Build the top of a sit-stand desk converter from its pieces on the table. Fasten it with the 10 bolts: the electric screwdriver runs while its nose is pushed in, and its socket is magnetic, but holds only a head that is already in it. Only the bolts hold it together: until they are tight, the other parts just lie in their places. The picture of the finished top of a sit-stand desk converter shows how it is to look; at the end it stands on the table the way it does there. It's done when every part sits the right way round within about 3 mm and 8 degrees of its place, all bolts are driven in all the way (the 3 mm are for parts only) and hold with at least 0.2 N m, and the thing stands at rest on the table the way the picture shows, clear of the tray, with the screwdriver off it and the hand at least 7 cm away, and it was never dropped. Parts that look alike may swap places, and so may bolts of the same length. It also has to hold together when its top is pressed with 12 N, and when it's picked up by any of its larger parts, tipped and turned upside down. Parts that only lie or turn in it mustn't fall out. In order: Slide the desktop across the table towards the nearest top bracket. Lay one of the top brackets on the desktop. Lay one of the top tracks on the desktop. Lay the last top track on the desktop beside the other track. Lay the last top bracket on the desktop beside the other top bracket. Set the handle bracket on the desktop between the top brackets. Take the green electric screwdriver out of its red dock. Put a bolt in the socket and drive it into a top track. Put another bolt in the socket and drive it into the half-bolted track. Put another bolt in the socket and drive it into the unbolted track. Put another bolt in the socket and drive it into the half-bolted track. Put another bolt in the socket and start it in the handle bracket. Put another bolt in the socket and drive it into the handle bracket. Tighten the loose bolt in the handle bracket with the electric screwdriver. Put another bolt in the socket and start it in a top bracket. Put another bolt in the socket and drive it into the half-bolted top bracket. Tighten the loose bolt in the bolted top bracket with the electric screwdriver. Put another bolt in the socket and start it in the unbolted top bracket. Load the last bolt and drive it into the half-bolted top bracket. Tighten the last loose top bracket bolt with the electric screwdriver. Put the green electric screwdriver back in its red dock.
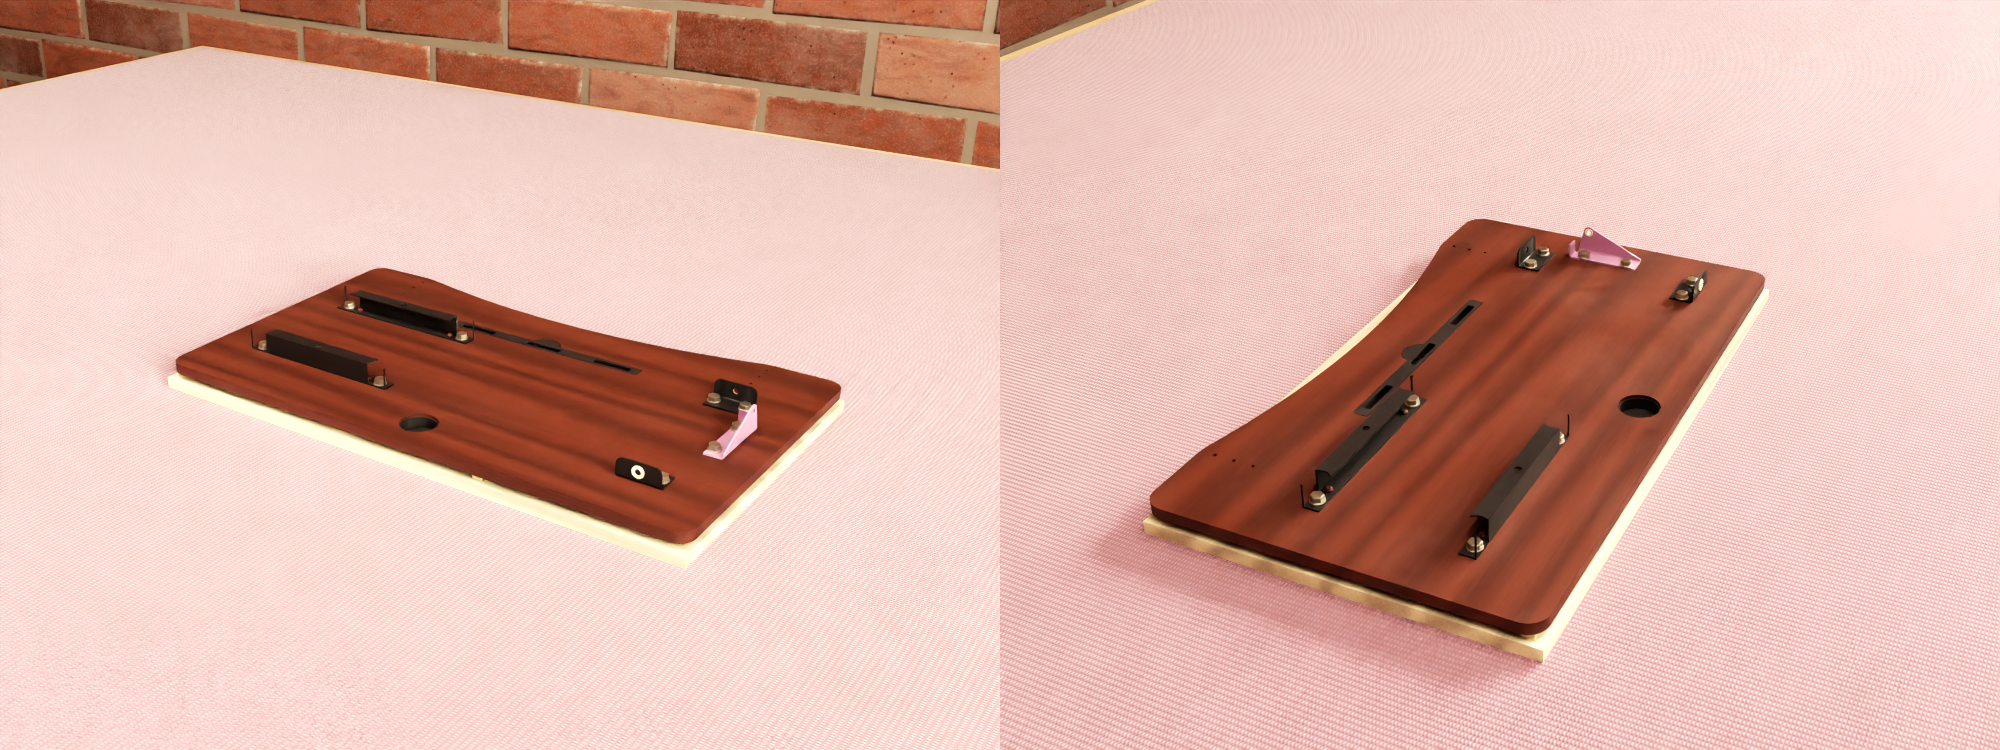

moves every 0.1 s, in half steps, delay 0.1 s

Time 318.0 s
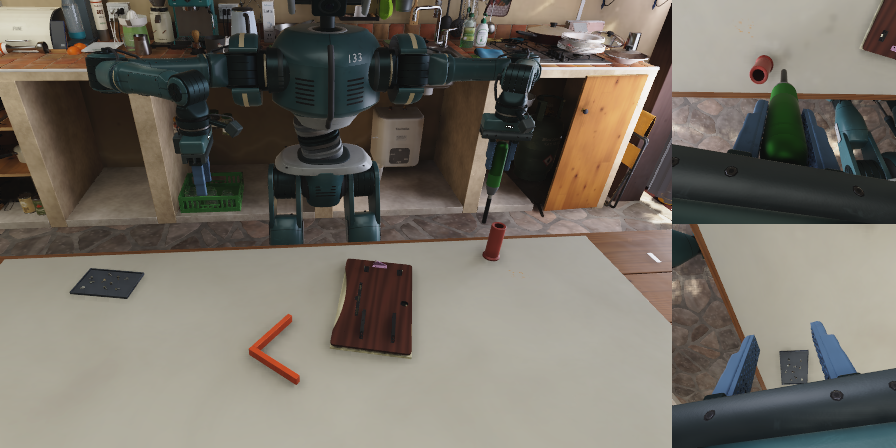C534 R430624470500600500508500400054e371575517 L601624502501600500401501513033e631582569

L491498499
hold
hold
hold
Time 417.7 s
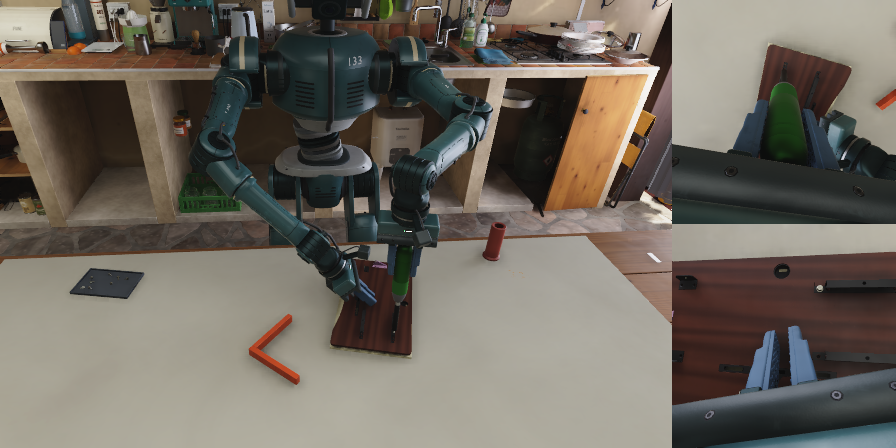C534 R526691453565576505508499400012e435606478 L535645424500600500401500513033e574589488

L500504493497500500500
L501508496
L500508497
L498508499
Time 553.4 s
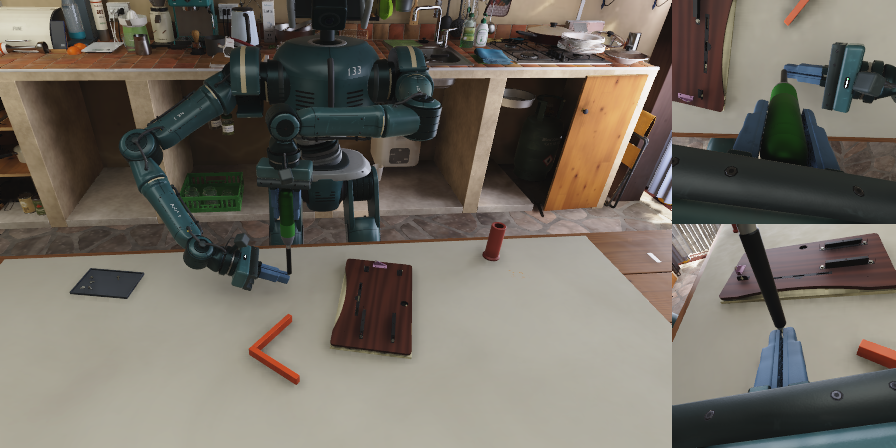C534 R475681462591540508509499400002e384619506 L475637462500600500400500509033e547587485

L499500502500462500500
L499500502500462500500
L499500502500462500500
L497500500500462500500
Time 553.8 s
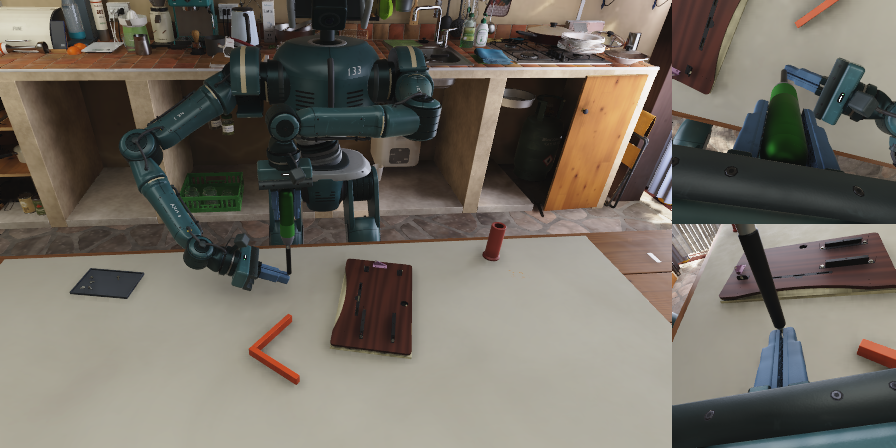C534 R475681462591540508509499400002e384619506 L475637462500600500402500481033e546587485

L498500499500460500500
L498500499500460500500
L501500498500462500500
L503500500499462502500
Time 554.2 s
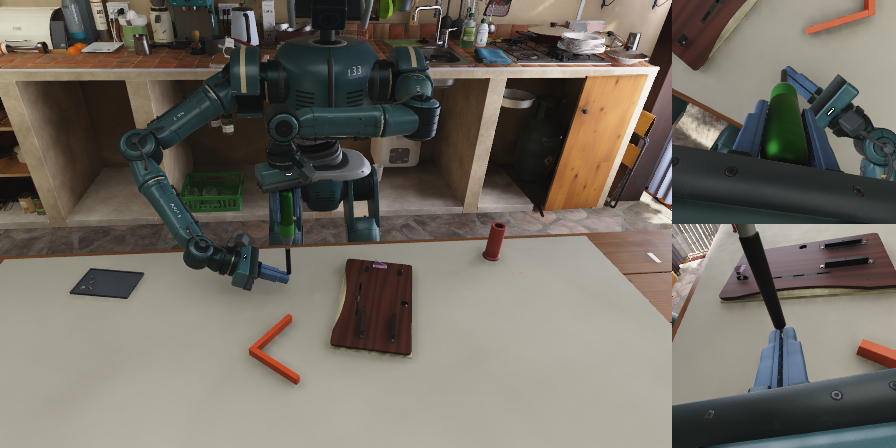C534 R475681462591540508509499400002e384619506 L475637462501600500413501450033e546587485

L503498500499462502500
L502498501500462500500
L499500502500462500500
L499500502500462500500
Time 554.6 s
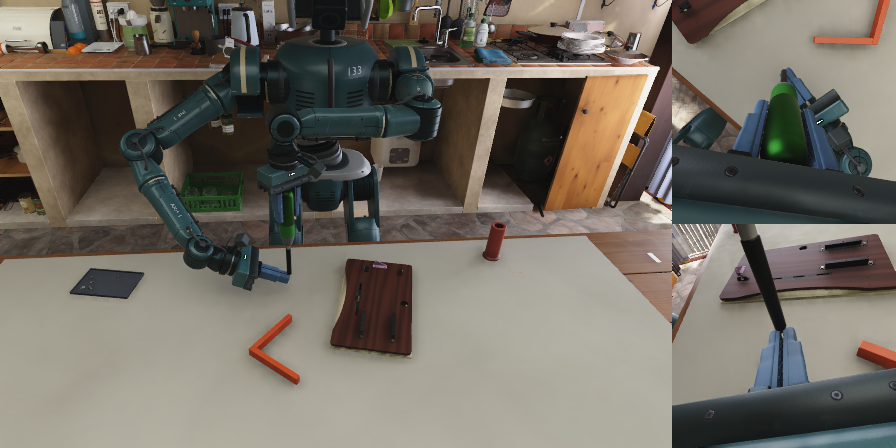C534 R475681462591540508509499400002e384619506 L475637462500600500431500428033e547587485

L497500500500462500500
L498500499500462500500
L498500499500462500500
L500500500500482500500
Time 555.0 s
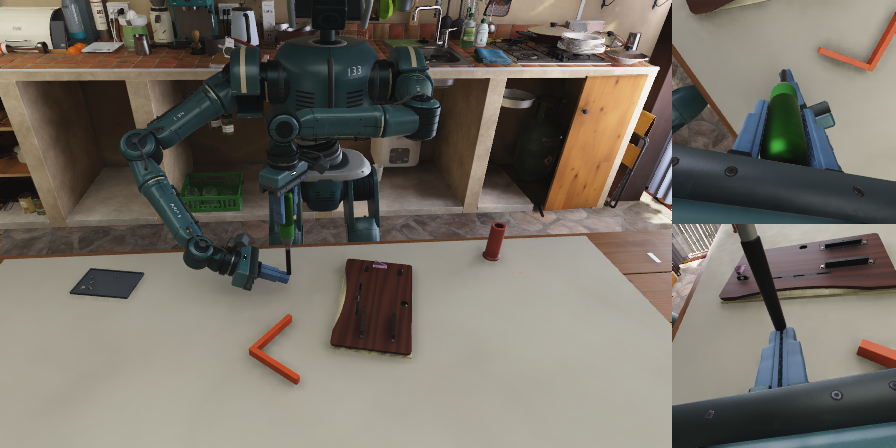C534 R475681462591540508509499400001e384619506 L475638462500600500451500413033e546587485

L500500500500532500500
L500500500500576500500
L500500500500592500500
L500500500500594500500
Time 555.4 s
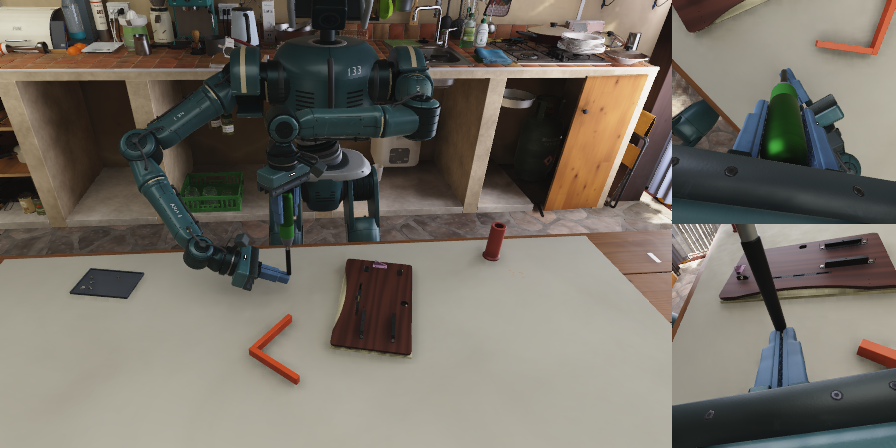C534 R475681462591540508509499400001e384619506 L475638462501600500422500438033e546587485

L500500500499594502500
L500500500499594502500
L500500500500596500500
L500500500500582500500
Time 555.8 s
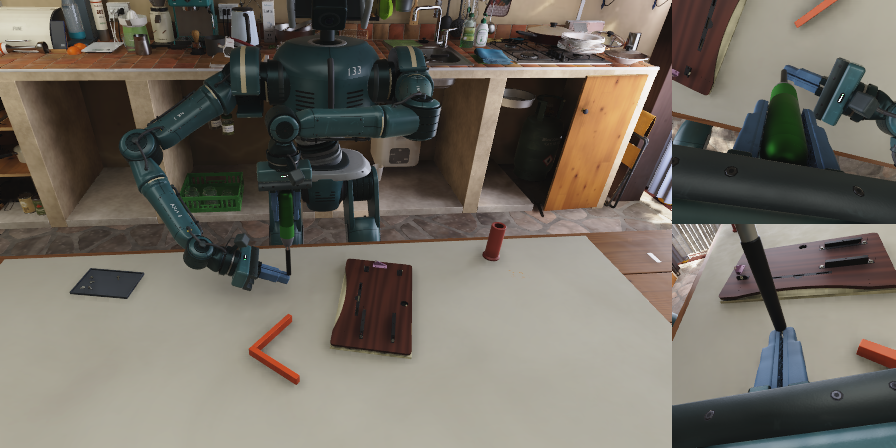C534 R475681462591540508509499400001e384619506 L475638462500600500400500494033e546587485

L500500500500532500500
L500500500500492500500
L500500500500484500500
hold
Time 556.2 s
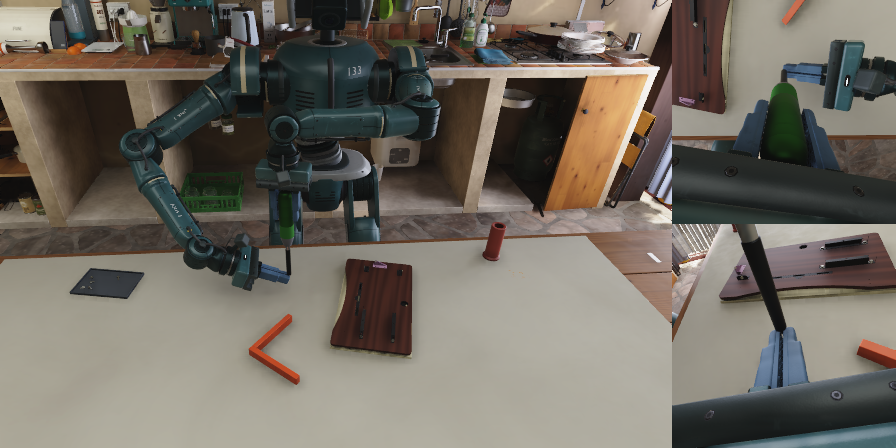C534 R475681462591540508509499400002e384619506 L475638462500600500401500513033e546587485

hold
hold
Le503488500
hold
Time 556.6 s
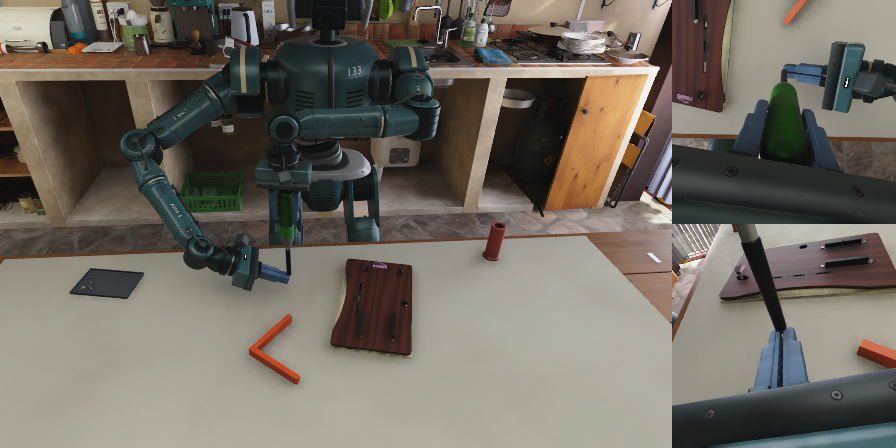C534 R475681462591540508509499400002e384619506 L475638462500600500401500512033e546587485

hold
hold
L500500500
hold
hold
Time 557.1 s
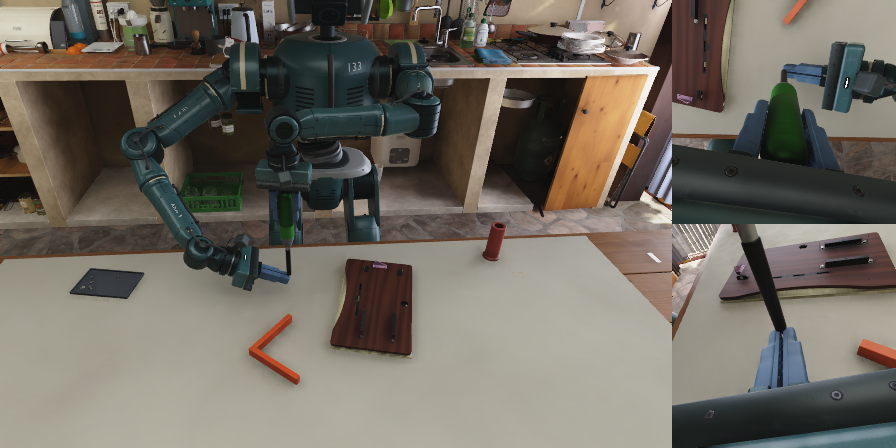C534 R475682462591540508509499400002e385618506 L475638462500600500401500512033e546586485

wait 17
R500498500500500500514
R500500500500500500510
hold
hold
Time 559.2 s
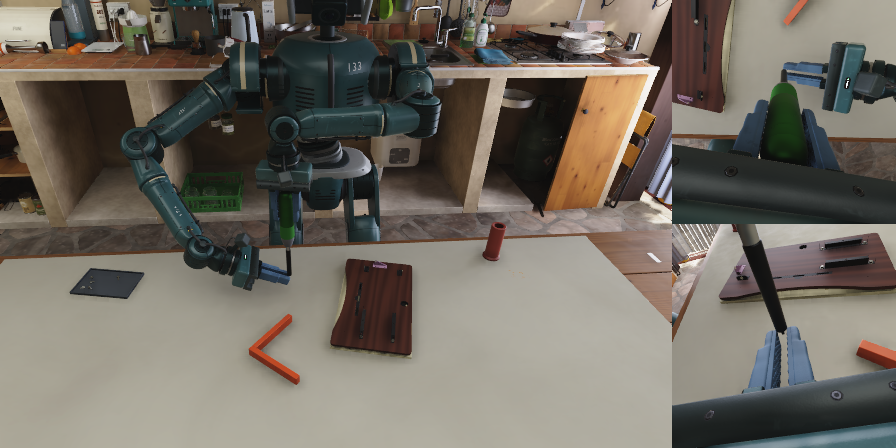C534 R475681462591540508509499400012e385617506 L475638462500600500401501512033e546586485

hold
L502488501
L506474505
L527474514
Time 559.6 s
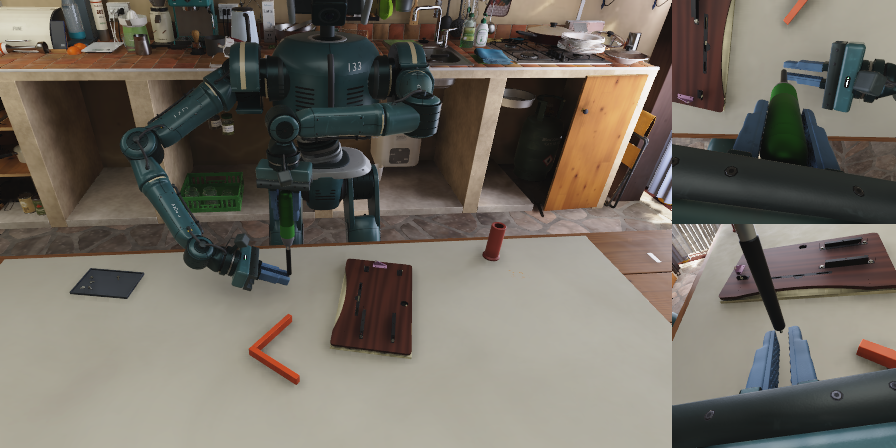C534 R475681462591540508509499400012e385618506 L475637462500600500401500512033e546586485

L554486527
L578500539
R498502499499500504500 L584506544
R522504501499500512500 L586506545
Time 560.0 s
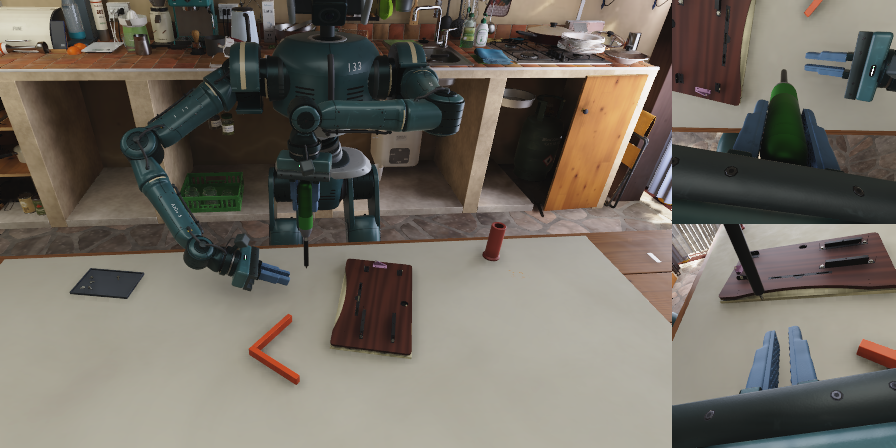C534 R475682462591541508509500400012e385618506 L488635469500600499401500512033e558584485

R559504501498500520500 L588502546
R589502503498500526500 L586502548
R599502503497500528500 L588502549
R601502504497500528500e579448419 L585504549
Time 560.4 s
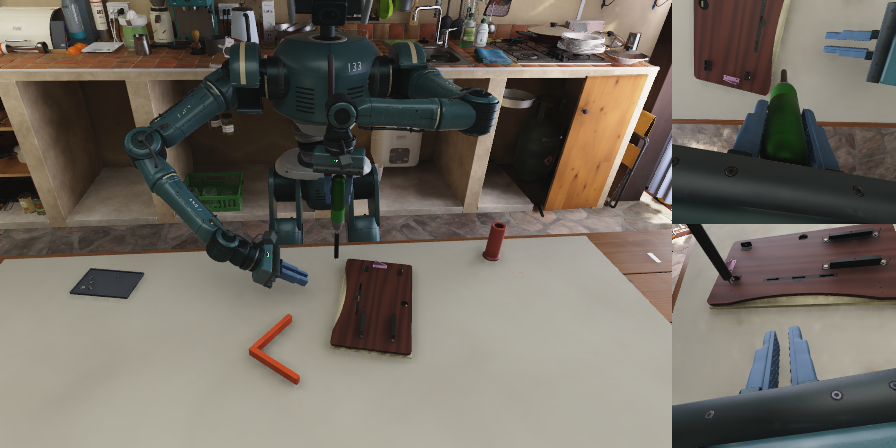C534 R491683462582556507509500400012e393613495 L508636480500600499401500512033e583586491

R599498503497502528500 L585506549
R598498502497502528500 L584508548
R598502502497500528500 L582510547
R577516499498500523500 L563520536
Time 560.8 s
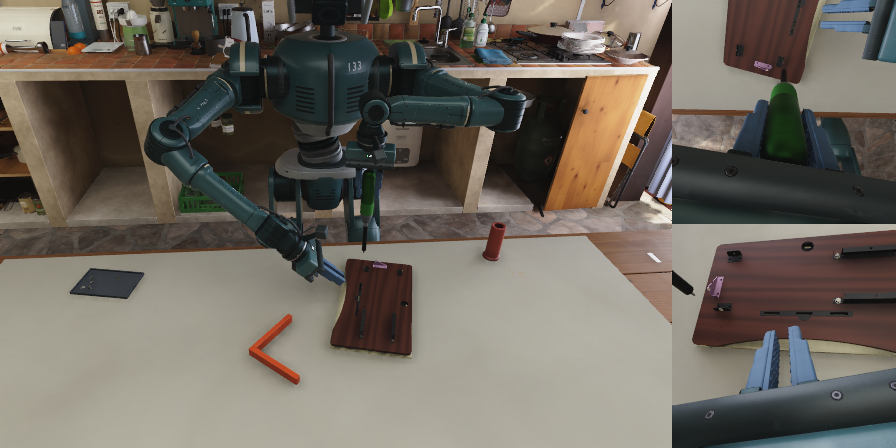C534 R513683463570571506509500400012e418598478 L526638490500600500401500512033e601587501

R547536500498502516500 L536530519
R522542501 L513530507
R508532499 L503518500
R503520500 L500508500
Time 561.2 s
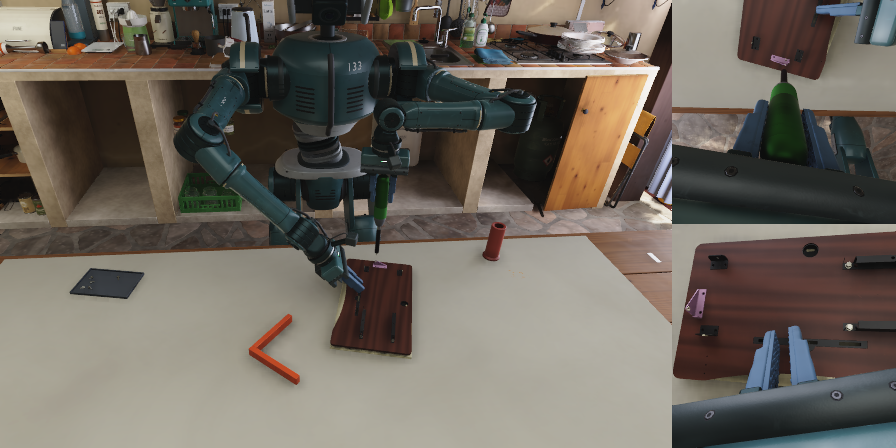C534 R519689462565576505508500400012e429597476 L531644492500600500401500512033e605590505

R501512498
hold
hold
hold
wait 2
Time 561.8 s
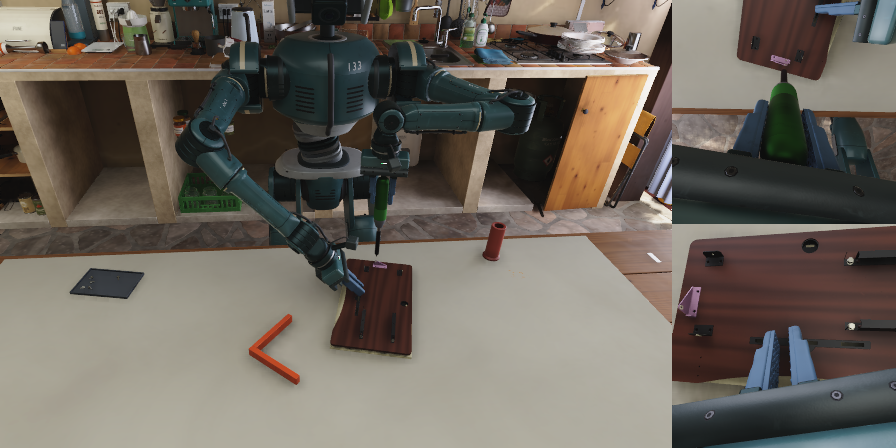C534 R520691462565576505508500400012e430600476 L531644492500600500401500512033e605591505

hold
hold
hold
hold
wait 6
